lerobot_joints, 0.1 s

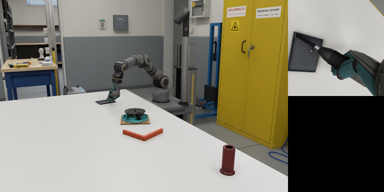R joints -17 41 28 60 -25 67 -113, 567 266 41, 76 -17 -63, -53 40 -75, 0, tips 14 38 101, 17 43 102, 4 33 100. Torso joints 311. Base. Camera 992 1836 448, -38 -89 -23, -92 39 -1
{"j1.pos": -16.5, "j2.pos": 41.3, "j3.pos": 28.1, "j4.pos": 59.6, "j5.pos": -24.9, "j6.pos": 66.6, "j7.pos": -113.2, "grip.pos": 0, "thumb_x.pos": 13.5, "thumb_y.pos": 37.9, "thumb_z.pos": 100.8, "index_x.pos": 17.3, "index_y.pos": 42.9, "index_z.pos": 102.2, "middle_x.pos": 4.2, "middle_y.pos": 32.6, "middle_z.pos": 100.3, "t1.pos": 310.6, "forward.pos": 0.0, "left.pos": 0.0, "turn_left.pos": 0.0}

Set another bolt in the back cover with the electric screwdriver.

{"j1.pos": -16.8, "j2.pos": 41.6, "j3.pos": 28.2, "j4.pos": 58.2, "j5.pos": -24.8, "j6.pos": 67.8, "j7.pos": -113.3, "grip.pos": 0, "thumb_x.pos": 19.6, "thumb_y.pos": 65.9, "thumb_z.pos": 83.7, "index_x.pos": 16.3, "index_y.pos": 20.0, "index_z.pos": 88.1, "middle_x.pos": 4.2, "middle_y.pos": 31.5, "middle_z.pos": 99.8, "t1.pos": 310.8, "forward.pos": 0.0, "left.pos": 0.0, "turn_left.pos": 0.0}
